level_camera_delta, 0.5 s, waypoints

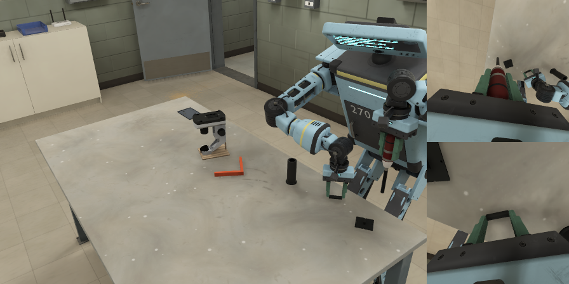R 425 949 1260, 0 100 0, -97 0 24, 48. L 471 599 977, 0 100 0, -55 0 84, 31. Base. Camera 983, -3 48 88, 100 6 0

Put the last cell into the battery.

R418381573499564500497 L500500500500500500490 B500500500
